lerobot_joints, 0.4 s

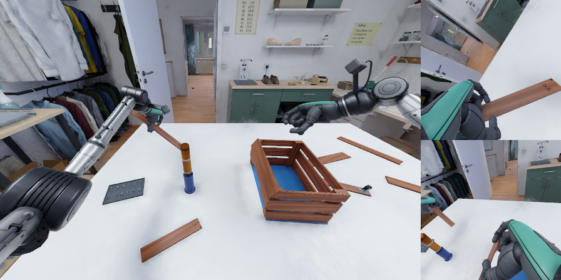R joints 68 63 -35 91 101 -69 33, 577 -249 1057, -11 70 -70, 99 8 -8, 21, tips 16 20 114, 17 69 105, 6 43 72, -10 40 64, -21 39 58. L joints 79 18 -30 53 26 -73 -6, 756 260 959, 9 24 -97, -97 22 -4, 16, tips 17 -25 107, 17 -67 108, 6 -45 63, -10 -42 56, -22 -42 51. Torso joints 205. Base. Head 0 23. Camera 170 0 1274, 84 0 -54, 0 -100 0
{"right_j1.pos": 67.8, "right_j2.pos": 62.6, "right_j3.pos": -35.4, "right_j4.pos": 91.4, "right_j5.pos": 100.9, "right_j6.pos": -69.1, "right_j7.pos": 32.8, "right_grip.pos": 22, "right_thumb_x.pos": 15.6, "right_thumb_y.pos": 20.3, "right_thumb_z.pos": 113.9, "right_index_x.pos": 17.4, "right_index_y.pos": 68.8, "right_index_z.pos": 105.0, "right_middle_x.pos": 6.1, "right_middle_y.pos": 43.4, "right_middle_z.pos": 71.9, "right_ring_x.pos": -9.8, "right_ring_y.pos": 40.1, "right_ring_z.pos": 64.2, "right_little_x.pos": -21.4, "right_little_y.pos": 39.4, "right_little_z.pos": 58.0, "left_j1.pos": 78.6, "left_j2.pos": 18.1, "left_j3.pos": -30.3, "left_j4.pos": 53.0, "left_j5.pos": 25.8, "left_j6.pos": -73.2, "left_j7.pos": -6.0, "left_grip.pos": 17, "left_thumb_x.pos": 16.7, "left_thumb_y.pos": -25.4, "left_thumb_z.pos": 106.6, "left_index_x.pos": 17.1, "left_index_y.pos": -67.5, "left_index_z.pos": 108.2, "left_middle_x.pos": 6.4, "left_middle_y.pos": -45.1, "left_middle_z.pos": 62.5, "left_ring_x.pos": -9.9, "left_ring_y.pos": -42.5, "left_ring_z.pos": 56.3, "left_little_x.pos": -22.0, "left_little_y.pos": -41.6, "left_little_z.pos": 50.8, "t1.pos": 205.2, "forward.pos": 0.0, "left.pos": 0.0, "turn_left.pos": 0.0, "pan.pos": 0.0, "tilt.pos": 22.9}

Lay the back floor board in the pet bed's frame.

{"right_j1.pos": 60.4, "right_j2.pos": 58.5, "right_j3.pos": -31.9, "right_j4.pos": 87.1, "right_j5.pos": 113.1, "right_j6.pos": -63.2, "right_j7.pos": 41.5, "right_grip.pos": 27, "right_thumb_x.pos": 15.7, "right_thumb_y.pos": 18.6, "right_thumb_z.pos": 106.0, "right_index_x.pos": 15.8, "right_index_y.pos": 75.5, "right_index_z.pos": 107.2, "right_middle_x.pos": 6.1, "right_middle_y.pos": 43.4, "right_middle_z.pos": 74.2, "right_ring_x.pos": -9.7, "right_ring_y.pos": 40.1, "right_ring_z.pos": 64.6, "right_little_x.pos": -20.9, "right_little_y.pos": 39.3, "right_little_z.pos": 59.0, "left_j1.pos": 85.8, "left_j2.pos": 17.1, "left_j3.pos": -42.0, "left_j4.pos": 57.1, "left_j5.pos": 20.5, "left_j6.pos": -80.4, "left_j7.pos": -16.8, "left_grip.pos": 1, "left_thumb_x.pos": 17.6, "left_thumb_y.pos": -29.4, "left_thumb_z.pos": 104.6, "left_index_x.pos": 17.7, "left_index_y.pos": -62.2, "left_index_z.pos": 106.5, "left_middle_x.pos": 6.4, "left_middle_y.pos": -44.3, "left_middle_z.pos": 63.2, "left_ring_x.pos": -9.9, "left_ring_y.pos": -41.8, "left_ring_z.pos": 56.4, "left_little_x.pos": -21.6, "left_little_y.pos": -41.3, "left_little_z.pos": 51.0, "t1.pos": 206.0, "forward.pos": 0.0, "left.pos": 0.0, "turn_left.pos": 0.0, "pan.pos": 0.0, "tilt.pos": 22.9}
